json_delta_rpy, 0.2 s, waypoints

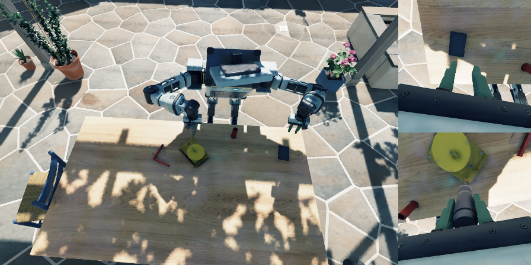R 434 -233 1007, 0 0 -100, 0 -100 0, 34. L 440 395 1039, 15 0 -99, -23 -97 -3, 30. Base. Camera 1157 -151 2187, -50 -3 -86, -6 100 0

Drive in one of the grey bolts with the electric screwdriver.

{"right": {"position": {"x": 0.1, "y": -0.1, "z": 0.7}, "rotation": {"roll": 0.6, "pitch": 0.8, "yaw": -0.5}, "grip": 0.22}, "left": {"position": {"x": 0.8, "y": -0.3, "z": 0.0}, "rotation": {"roll": 0.0, "pitch": -0.6, "yaw": 0.1}}, "base": {"forward": 0.1, "left": -0.2, "turn_left": 0.0}}
